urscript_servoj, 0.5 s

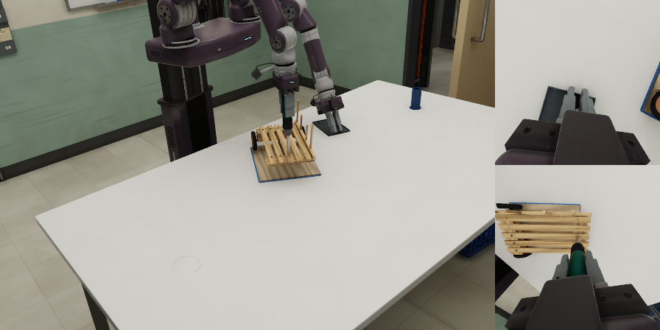R joints 0 46 13 94 3 27 -57, 485 -187 242, 1 2 -100, 81 -58 0, 31. L joints 11 57 87 20 110 21 -148, 459 196 21, 44 -25 -87, -49 -87 0, 13. Torso joints 863. Base. Camera 1249 -1344 794, -56 68 -47, 80 60 -8
servoj([0.0065, 0.7964, 0.2266, 1.6428, 0.0461, 0.4642, -0.9909]) # right
rq_move(171) # right
servoj([0.2000, 0.9865, 1.5258, 0.3457, 1.9184, 0.3594, -2.5917]) # left
rq_move(220) # left
set_torso([0.863])
set_base([0.000, 0.000, 0.0000])

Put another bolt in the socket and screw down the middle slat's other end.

servoj([0.0058, 0.8058, 0.2304, 1.6390, 0.0455, 0.4544, -0.9893]) # right
rq_move(199) # right
servoj([0.1993, 0.9855, 1.5251, 0.3473, 1.9178, 0.3586, -2.5904]) # left
set_base([0.000, 0.000, -0.0002])
